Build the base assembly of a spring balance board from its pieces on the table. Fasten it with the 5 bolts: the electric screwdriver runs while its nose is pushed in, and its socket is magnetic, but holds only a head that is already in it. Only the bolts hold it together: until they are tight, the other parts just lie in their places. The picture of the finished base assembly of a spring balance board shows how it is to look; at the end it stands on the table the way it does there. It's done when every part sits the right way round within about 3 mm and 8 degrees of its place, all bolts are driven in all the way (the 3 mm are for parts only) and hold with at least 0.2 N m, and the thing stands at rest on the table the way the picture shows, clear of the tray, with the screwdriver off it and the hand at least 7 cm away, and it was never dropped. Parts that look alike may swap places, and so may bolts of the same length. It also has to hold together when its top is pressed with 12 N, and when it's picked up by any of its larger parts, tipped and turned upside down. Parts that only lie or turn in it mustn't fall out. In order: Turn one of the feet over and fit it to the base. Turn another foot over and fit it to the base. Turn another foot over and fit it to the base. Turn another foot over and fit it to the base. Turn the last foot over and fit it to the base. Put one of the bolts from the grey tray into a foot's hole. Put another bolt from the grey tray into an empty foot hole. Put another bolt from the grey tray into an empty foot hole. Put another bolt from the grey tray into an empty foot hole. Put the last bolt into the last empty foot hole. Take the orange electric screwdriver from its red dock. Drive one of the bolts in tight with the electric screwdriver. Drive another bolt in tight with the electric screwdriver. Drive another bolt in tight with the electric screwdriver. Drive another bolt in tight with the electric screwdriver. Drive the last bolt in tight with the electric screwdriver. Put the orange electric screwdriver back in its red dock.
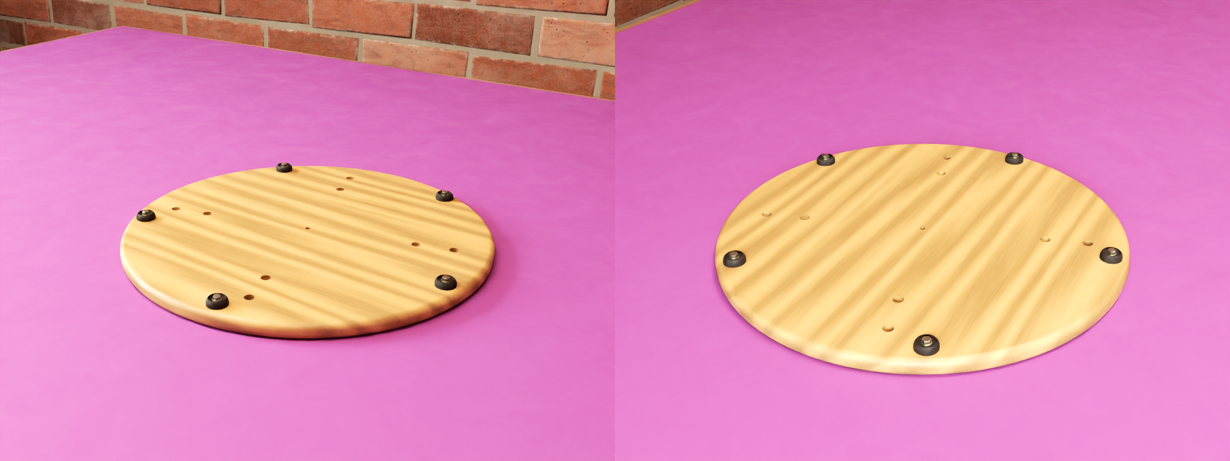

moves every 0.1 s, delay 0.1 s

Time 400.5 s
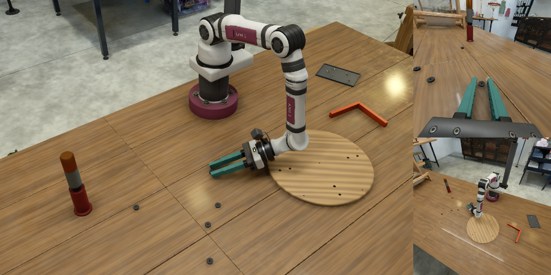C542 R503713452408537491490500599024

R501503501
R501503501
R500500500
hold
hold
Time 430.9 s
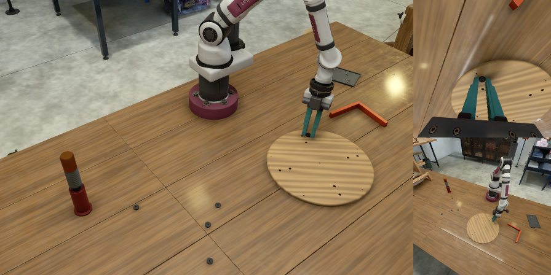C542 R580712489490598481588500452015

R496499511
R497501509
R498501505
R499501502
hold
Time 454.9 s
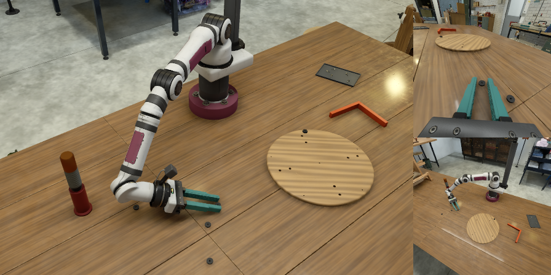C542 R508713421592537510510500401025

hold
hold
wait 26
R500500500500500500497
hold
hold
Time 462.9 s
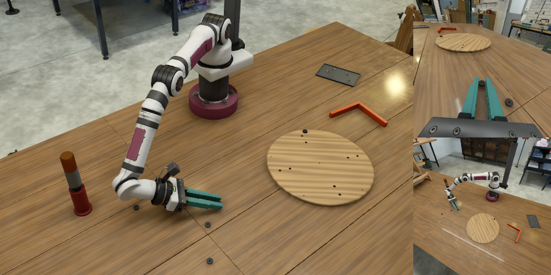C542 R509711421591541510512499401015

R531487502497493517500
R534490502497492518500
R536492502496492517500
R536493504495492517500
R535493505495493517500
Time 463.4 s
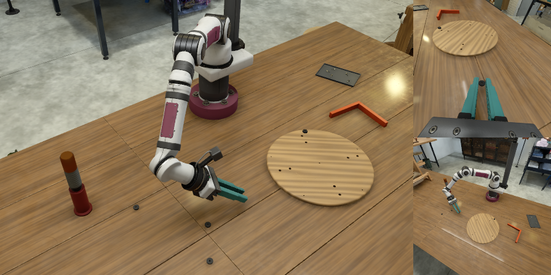C542 R526705422574565518524499403015

R535493506495493517500
R534494507494492516500
R534495508494492516500
R534495509493492516500
R534496510493493516500
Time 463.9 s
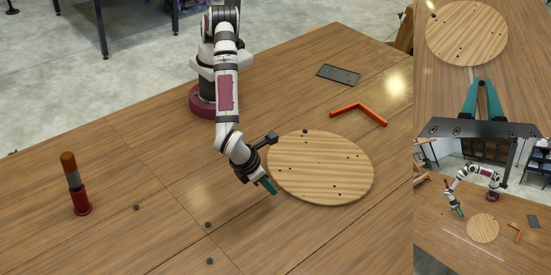C542 R545702425547586518537499407015

R532497512492493515500
R532498514492492515500
R532499515492492515500
R532500515491493514500
R532499516491493514500
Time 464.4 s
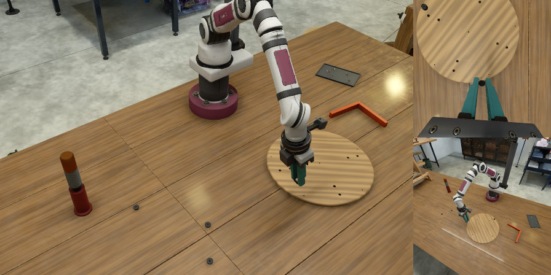C542 R562701431517598509550500414015

R532498517490493514500
R531498518490493514500
R530500519490492513500
R528502520489492513500
R527502521489493513500
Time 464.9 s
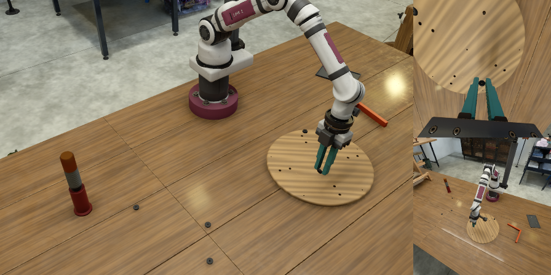C542 R579701440490599491562500421015

R527502523489493512500
R526502523488493512500
R526503524487492512500
R526504525487492512500
R525506526487493511500
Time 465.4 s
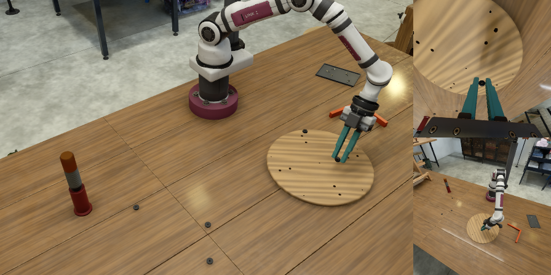C542 R594702452470589467572499431015

R524507526487493511500
R523508527487492510500
R522510528486492510500
R517511523489494508500
R511511515493496505500
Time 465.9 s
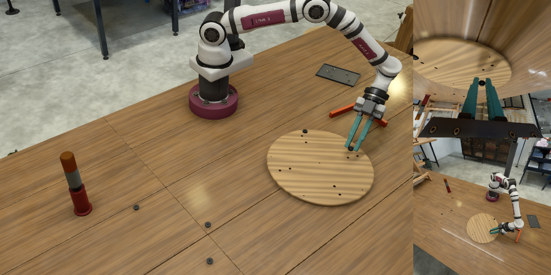C542 R607706466459571442581499441015

R506509507496498502500
R502506503
R500502500500499500500
hold
hold
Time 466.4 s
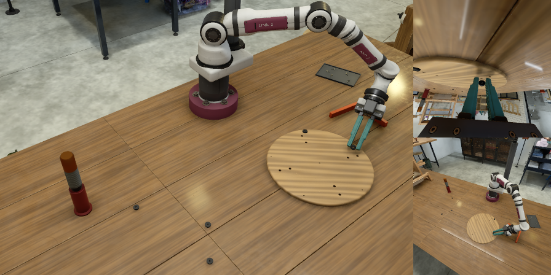C542 R610710470458564436583499445015

hold
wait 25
R500501500
R501502501
R501503501500501501500
R500504501
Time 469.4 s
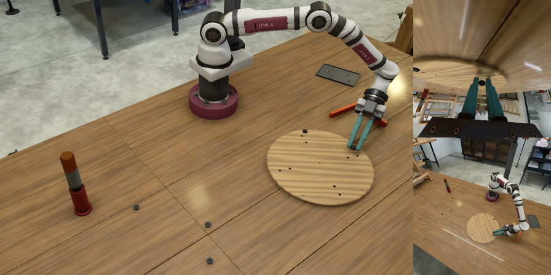C542 R611710470458564436583499445015

R499504500500500500500
R499503500
hold
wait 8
R500500500500500500511
hold
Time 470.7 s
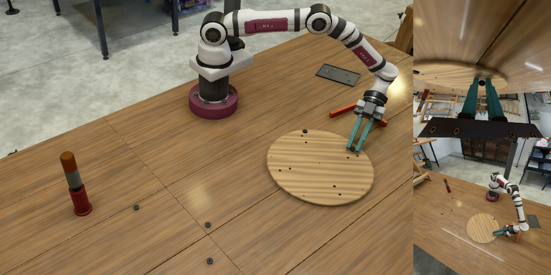C542 R610711470457564436583500444015

hold
hold
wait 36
R500499500
R500498500502501499500
R500496500506503496500
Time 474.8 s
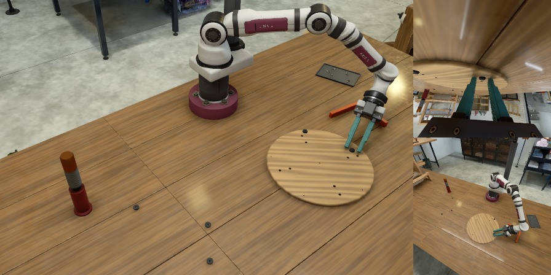C542 R610711470457564436583500444026

R500496500510505493500
R500497501513506491500
R500497500514507489500
R500498500514507489500
R500499500514507489500
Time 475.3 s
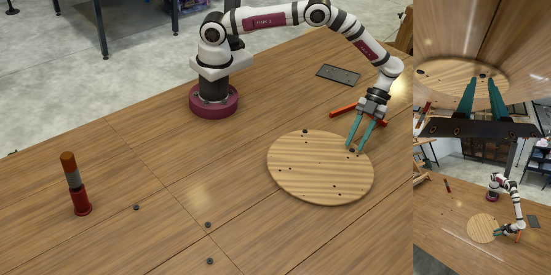C542 R610709470464582455577499436026

R500499500514508488500
R500500500514508487500
R499501500512507488500
R499502500511506489500
R500502500508504493500
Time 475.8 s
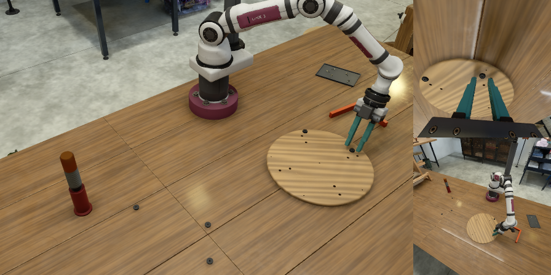C542 R610709470478595478569499428026

R501502500504502496500
R501502500
hold
hold
hold
hold
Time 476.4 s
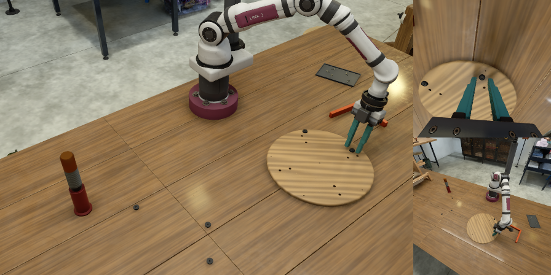C542 R610710470484598485566499425026

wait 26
R500501500
R500503500
R500504500
R500505500
hold
R500502500
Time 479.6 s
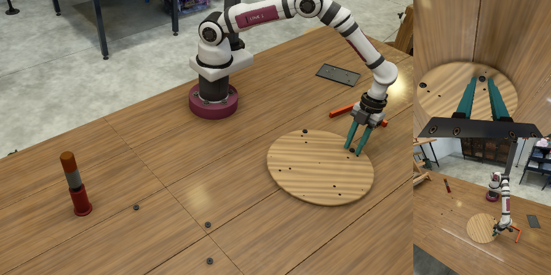C542 R610712470484598486566500425026

R500501500500500500497
hold
R500500500500500500497
R500500500500500500497
hold
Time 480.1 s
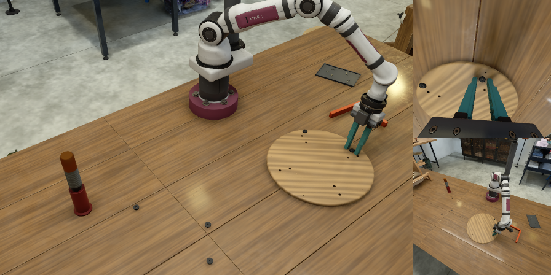C542 R610712470484598486566500425020

R500500500500500500497
hold
R500500500500500500497
hold
R500500500500500500497
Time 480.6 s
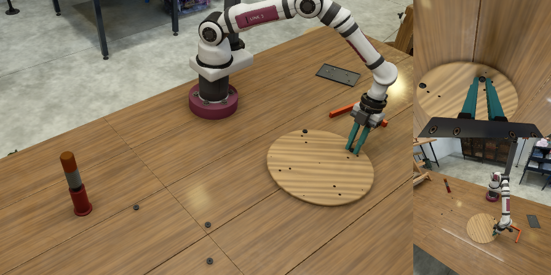C542 R610712470484598486566500425015

hold
hold
R500500500500500500497
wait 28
R501499500
R502499501
R505498502
R509498504
R510500504
R508502504
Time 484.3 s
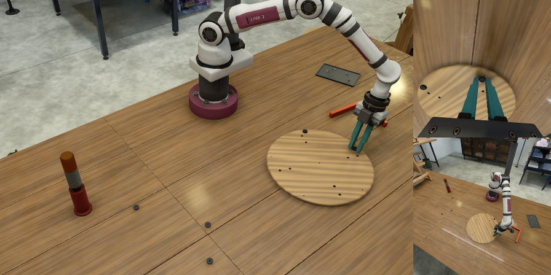C542 R613711471484598486566500425015

R505502502
hold
hold
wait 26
R500500500500500500508
hold
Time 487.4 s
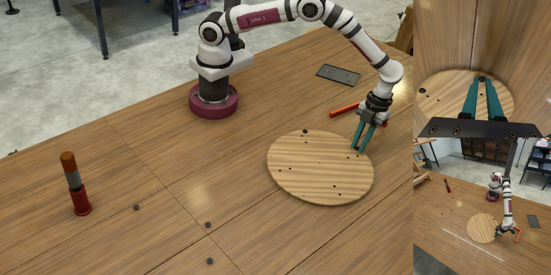C542 R615712472484598486566500425015

hold
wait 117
R500499500
R500498500
R497493498501501499500
R493488495502503498500
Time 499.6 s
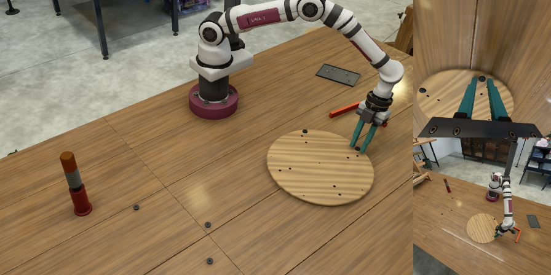C542 R615712472484598486566500425023

R484483487504506495500
R473480478506510493500
R467481472507513491500
R465485469507514490509
R463489468507514489500
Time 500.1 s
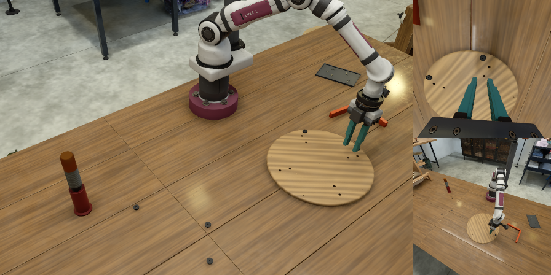C542 R604703464494600495555499416023

R462492468506515489500
R463494468505515489500
R464495468505514489500
R465495468504514489500
R464495468503514488500
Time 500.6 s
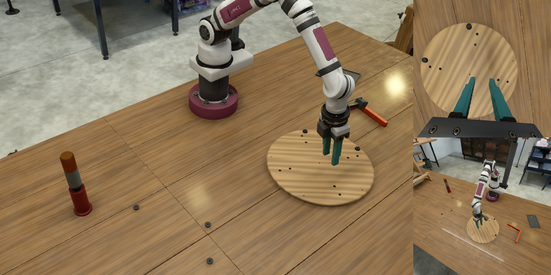C542 R584699447516599505531499405032

R463496467502514488500
R463497467502514488500
R463498468501514488500
R463498468500514488500
R463499469500514488500
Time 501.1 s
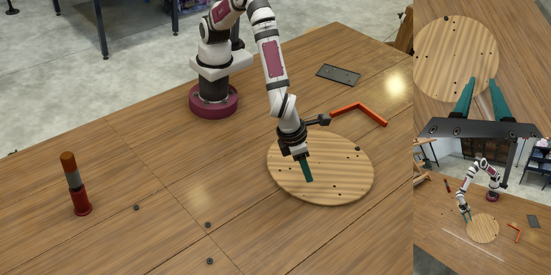C542 R564697430540592502505500400032

R462500469499514487500
R463502469498514487500
R464504468498514488500
R464504468497514488500
R463503469496514488500
